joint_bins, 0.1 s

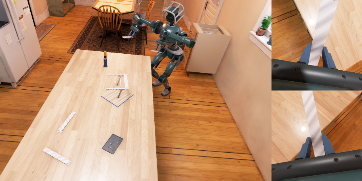R joints 116 58 -98 119 -107 76 -134, 511 -230 232, 66 0 -75, 22 -96 19, 30. L joints 116 54 -94 105 -90 87 -118, 506 245 240, 41 0 -91, 18 -98 8, 30. Torso joints 256. Base. Camera 1929 1448 1180, -53 -55 -64, -77 64 9

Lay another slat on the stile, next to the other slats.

128 128 128 128 128 128 128 46 128 128 128 128 128 128 128 46 128 128 142 118
